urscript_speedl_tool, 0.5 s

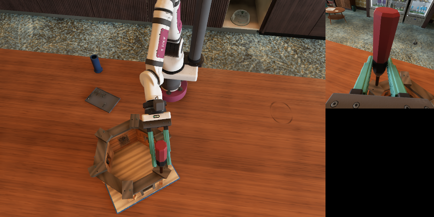R -1 625 214, 12 42 -90, -99 0 -13, 30. Camera 936, 0 85 53, 100 0 0

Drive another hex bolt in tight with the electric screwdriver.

speedl(in_tool([-0.006, 0.002, 0.002, 0.00, 0.00, 0.00]), a=5)
rq_move(255)
